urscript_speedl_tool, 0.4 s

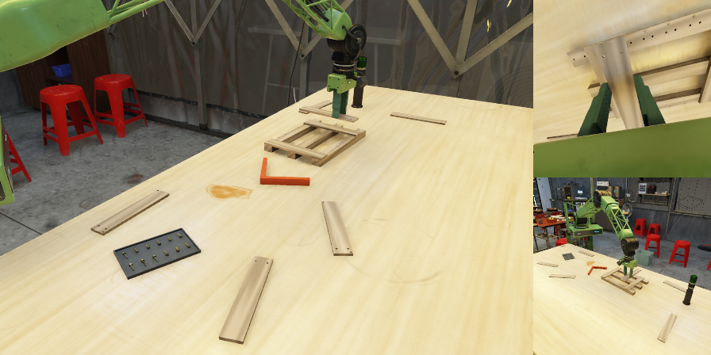R 237 420 1266, -1 100 0, -60 -1 -80, 37. Base. Camera 506, 0 45 89, 100 0 0

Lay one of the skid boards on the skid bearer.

speedl(in_tool([-0.001, 0.008, 0.072, 0.03, 0.01, 0.00]), a=5)
rq_move(187)
set_base([0.000, 0.000, 0.000])
